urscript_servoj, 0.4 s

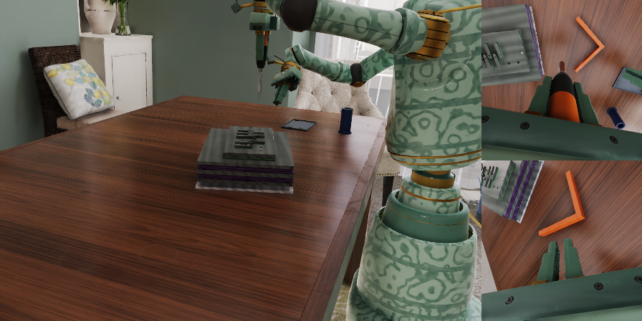R joints 59 31 -48 98 106 -82 21, 533 -42 110, 7 73 -68, 78 -47 -42, 9. L joints 111 33 -79 91 147 -133 109, 534 162 276, 0 0 -100, 0 -100 0, 30. Torso joints 240. Base. Camera 107 1447 391, 33 -89 -31, -93 -36 4
servoj([1.0272, 0.5428, -0.8411, 1.7177, 1.8478, -1.4388, 0.3707]) # right
rq_move(234) # right
servoj([1.9351, 0.5771, -1.3821, 1.5954, 2.5583, -2.3159, 1.9000]) # left
rq_move(185) # left
set_torso([0.240])
set_base([0.000, 0.000, 0.0000])

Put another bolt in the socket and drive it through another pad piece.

servoj([1.2511, 0.5594, -1.1121, 1.7437, 1.8382, -1.6974, 1.0658]) # right
rq_move(233) # right
servoj([1.9100, 0.8515, -1.3531, 1.7411, 2.6052, -2.3775, 1.8144]) # left
rq_move(255) # left
set_torso([0.241])
set_base([0.000, 0.000, 0.0002])
